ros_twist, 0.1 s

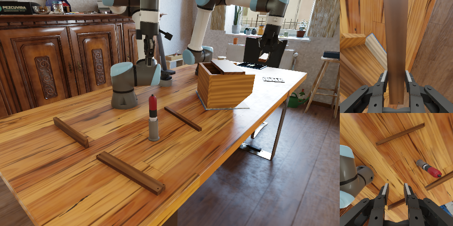R 322 -476 296, -5 -4 -100, 81 -58 -2, 33. L 603 147 271, -8 -8 -99, 97 21 -10, 36. Camera 989 -1129 489, -58 69 -43, 76 64 1

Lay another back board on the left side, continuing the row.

right_twist: {linear: {x: -0.129, y: -0.161, z: -0.069}, angular: {x: 0.00, y: -0.06, z: -0.62}}
right_gripper: {position: 0.033}
left_twist: {linear: {x: -0.040, y: -0.142, z: 0.007}, angular: {x: 0.02, y: 0.11, z: 0.67}}
left_gripper: {position: 0.026}
